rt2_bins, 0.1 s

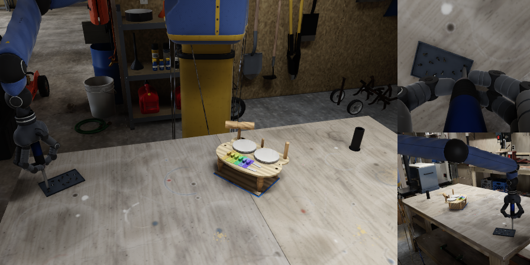R 833 -574 117, 2 5 -100, 86 -52 -1, 15, tips 0 -22 158, 15 15 159, -15 17 160. Base. Camera 1749 16 793, -87 -3 -50, -4 100 0

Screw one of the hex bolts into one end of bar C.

0 128 128 126 128 128 128 254 128 128 128 128 128 128 128 128 128 128 128 128
